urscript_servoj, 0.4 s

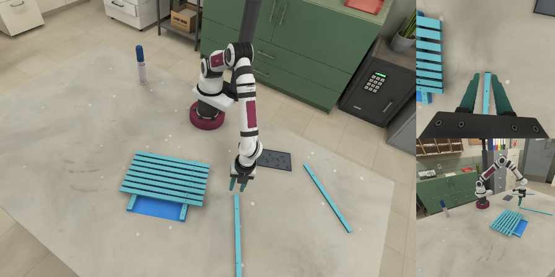R joints -48 43 96 -13 48 7, 290 317 51, -1 -1 -100, -47 88 0, 28. Camera 809 436 902, -59 -30 -75, -54 84 9
servoj([-0.8304, 0.7569, 1.6758, -0.2253, 0.8414, 0.1240])
rq_move(165)

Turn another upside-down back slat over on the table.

servoj([-0.8397, 0.7588, 1.6724, -0.2111, 0.8211, 0.0950])
